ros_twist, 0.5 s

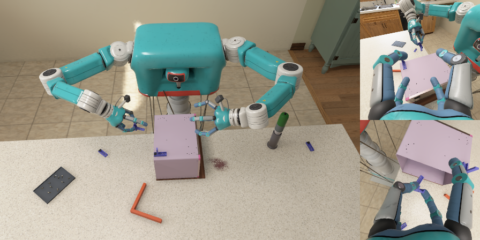R 414 -195 204, -8 65 -76, 90 -29 -33, 11, tips 0 -12 123, 75 0 121, 0 12 123, -75 0 122. L 491 59 319, -29 -89 -37, -78 -1 63, 79, tips 0 50 123, 41 0 123, 0 -43 123, -43 0 123. Base. Camera 1151 -21 1088, -65 2 -76, 3 100 -1

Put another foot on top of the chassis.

right_twist: {linear: {x: 0.067, y: 0.145, z: 0.155}, angular: {x: 0.52, y: 0.54, z: -0.06}}
right_gripper: {position: 0.000}
right_thumb: {thumb_x: 0.000, thumb_y: 0.000, thumb_z: 0.000}
right_index: {index_x: 0.000, index_y: 0.000, index_z: 0.000}
right_middle: {middle_x: 0.000, middle_y: 0.000, middle_z: 0.000}
right_ring: {ring_x: 0.000, ring_y: 0.000, ring_z: 0.000}
left_twist: {linear: {x: -0.017, y: -0.064, z: -0.021}, angular: {x: 0.04, y: 0.68, z: 0.05}}
left_gripper: {position: 0.046}
left_thumb: {thumb_x: 0.000, thumb_y: -0.033, thumb_z: 0.000}
left_index: {index_x: -0.018, index_y: 0.000, index_z: 0.000}
left_middle: {middle_x: 0.000, middle_y: 0.023, middle_z: 0.000}
left_ring: {ring_x: 0.023, ring_y: 0.000, ring_z: 0.000}
cmd_vel: {linear: {x: 0.000, y: 0.000}, angular: {z: 0.000}}
